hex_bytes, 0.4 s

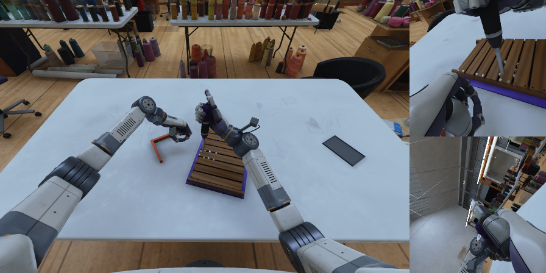R -44 384 442, -93 -35 -15, -12 -11 99, 0, tips 67 96 78, 21 37 77, 5 36 75, -11 34 72, -29 45 71. L -95 593 478, 17 94 -31, -87 0 -48, 0, tips 18 -41 106, 20 -52 107, 7 -45 62, -10 -43 56, -22 -42 51. Base. Head 0 49. Camera 648, 0 76 65, 100 0 0

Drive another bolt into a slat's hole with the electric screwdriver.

80078384786E74E72BFFF800800800800800800800800800800800800800800800800800800800800800FFF800800800800800800800800800800800800800800800800800800800800
